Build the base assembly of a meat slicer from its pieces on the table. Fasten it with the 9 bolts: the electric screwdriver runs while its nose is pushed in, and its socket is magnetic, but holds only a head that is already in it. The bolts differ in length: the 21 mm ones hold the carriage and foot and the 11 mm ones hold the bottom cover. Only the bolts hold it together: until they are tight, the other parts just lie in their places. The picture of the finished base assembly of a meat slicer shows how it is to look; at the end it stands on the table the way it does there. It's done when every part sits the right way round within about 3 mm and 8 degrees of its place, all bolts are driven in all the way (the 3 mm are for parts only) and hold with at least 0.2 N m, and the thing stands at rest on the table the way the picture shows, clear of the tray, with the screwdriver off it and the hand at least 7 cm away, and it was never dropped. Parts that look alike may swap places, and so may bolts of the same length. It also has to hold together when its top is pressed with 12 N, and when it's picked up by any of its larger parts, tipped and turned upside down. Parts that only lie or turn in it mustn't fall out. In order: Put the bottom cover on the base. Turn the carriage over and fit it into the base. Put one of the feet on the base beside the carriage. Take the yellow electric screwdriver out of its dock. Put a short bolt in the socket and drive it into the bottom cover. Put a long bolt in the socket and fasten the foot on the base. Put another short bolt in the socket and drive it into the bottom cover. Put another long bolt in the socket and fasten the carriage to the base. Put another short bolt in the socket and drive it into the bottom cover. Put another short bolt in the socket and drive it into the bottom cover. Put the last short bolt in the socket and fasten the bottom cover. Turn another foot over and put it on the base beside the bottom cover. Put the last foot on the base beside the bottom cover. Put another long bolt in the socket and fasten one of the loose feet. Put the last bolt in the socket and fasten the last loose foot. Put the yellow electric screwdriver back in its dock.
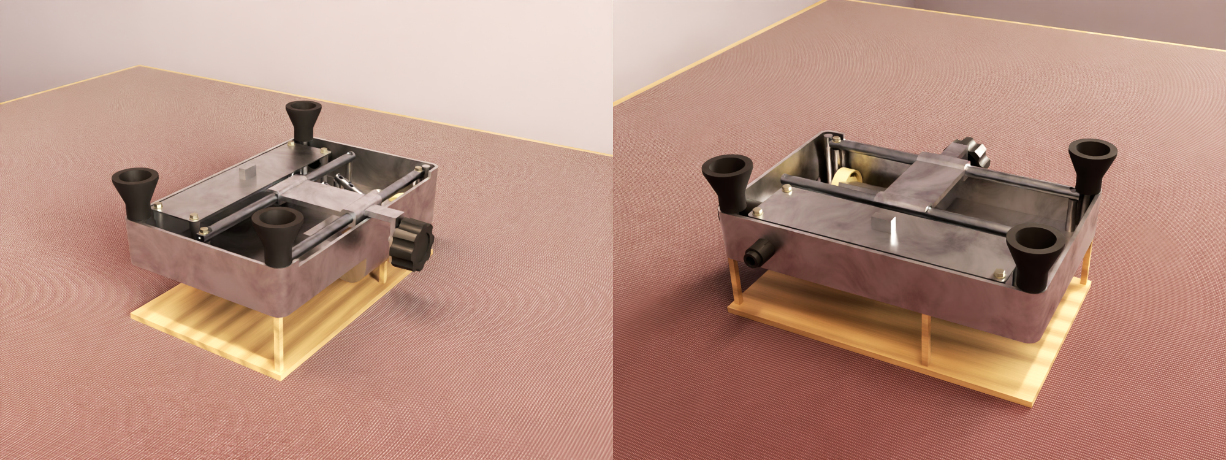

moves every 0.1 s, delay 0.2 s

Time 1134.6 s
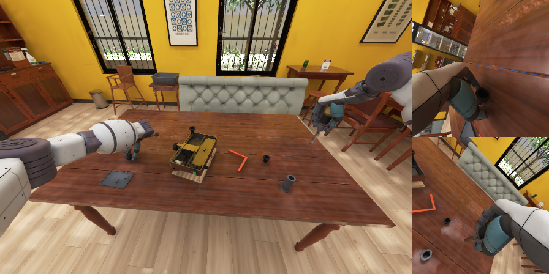C538 R624579369511599494492507599022t522531653i534574653m509573654e664562249 L378658400472586458583499444034t521479653i521405655m509446593e381567305 E500538

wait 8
Rt503521494
hold
hold
Ri498488496
hold
hold
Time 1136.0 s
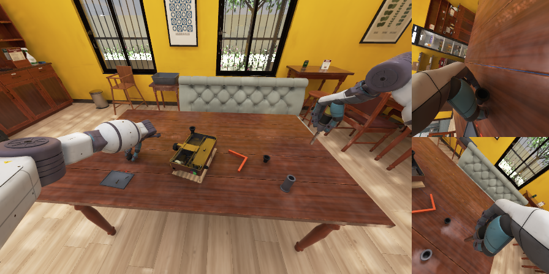C538 R624578369511599494492507599022t522531652i534575654m509573654e664562249 L378659400469584455583500444034t521479653i521405655m509446593e385568308 E500538

Rm499494497
Li500501500
Lt500497500i501504500
Lt500496500i501505500
Lt500496500i501505500
Rm500495498 Lt500496500i500505500
Lt500497500i500505500
Lt500497500i500505500
Lt500496500i501505500
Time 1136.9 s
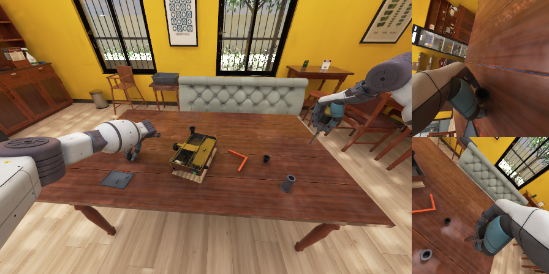C538 R624578369511599494492507599022t522531652i534575654m508573654e664562249 L378659400469584455583500444027t522475653i522410655m509446593e385568308 E500538

Lt500496500i501505500
Lt500496500i501505500
Lt499496500i500505500
Lt499496500i500505500
Ri497487495 Lt500496500i500502500
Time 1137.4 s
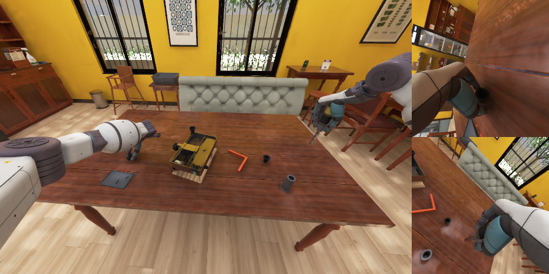C538 R624578369511599494492507599022t522531652i534575654m508573654e664562249 L378659400469584455583500444017t522470653i523419655m509446593e385568308 E500538

Lt501497499i501503499
Lt501493499i501508498m500500497
Lt501489497i501512496m500501496
Li501511497
Lt501488497i502512497m500500496
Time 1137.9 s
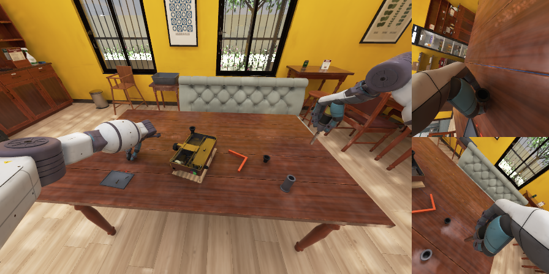C538 R624578369511599494492507599022t522531652i534575654m508573654e664562249 L378659400469584455583500444014t521468653i524421655m509446592e385568308 E500538

Lm500500496
Lm500500496
Lm500500496
Lm500500496
Rt502520495 Lm500500496
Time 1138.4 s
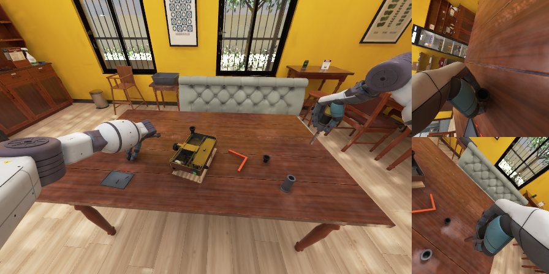C538 R624578369511599494492507599022t522531652i534575654m508573654e664562249 L378659400469584455583500444012t521467653i524422655m509446585e385568308 E500538

Lm500500497
Lm500499498
Lm500499498
Lm500498498
hold
hold
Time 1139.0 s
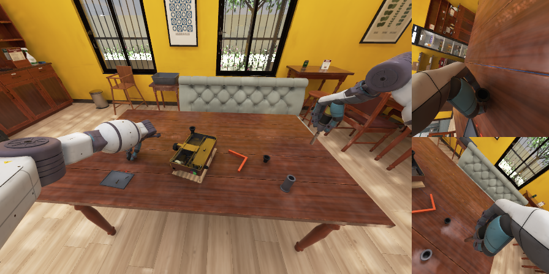C538 R624578369511599494492507599022t522531653i534575653m508573654e664562249 L378659400469584455583500444013t521467653i524422655m509445579e385568308 E500538

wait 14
L500498500
L500496500
L500491500t502489498
L500487500e497490501
L503481501
L508476503501502499500
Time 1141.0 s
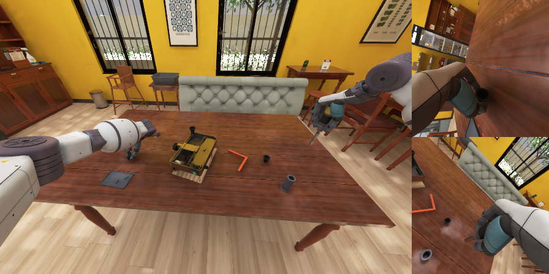C538 R624578369511599494492507599022t522531653i534575653m508573654e664562249 L378656400469584455583500444014t522467653i524422655m509444578e384567308 E500538

L515474505503504497500
L523474508505505496500
L530475511507507494500
L537477513508508493500e494487498
L540477515509509492500
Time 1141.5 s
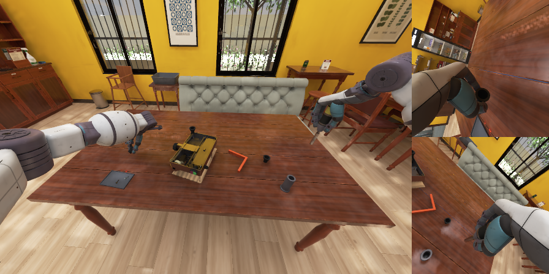C538 R624578369511599494492507599022t522531653i534575653m508573654e664562249 L388643404471588463578500438014t522467653i524422655m509444578e380560307 E500538

L543477515509510491500t501488498
L542478514509510491500e496492498
L542477512508510490500
L542477511508510490500
L542479510508509489500e497495499
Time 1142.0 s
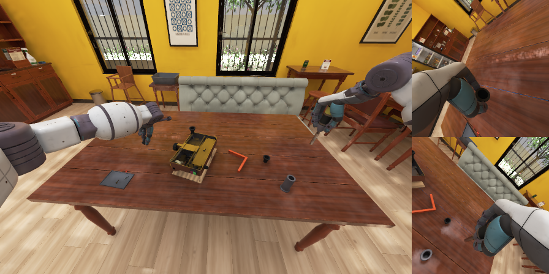C538 R624579369511599494492507599022t522531653i534575653m508573654e664563249 L407633412478596480568500426014t522467653i524422655m509444578e378556306 E500538

L543479510508509489500
L543478509507510489500
L544479508507510489500e500498500
L544480508507510489500
L545480507506510488500
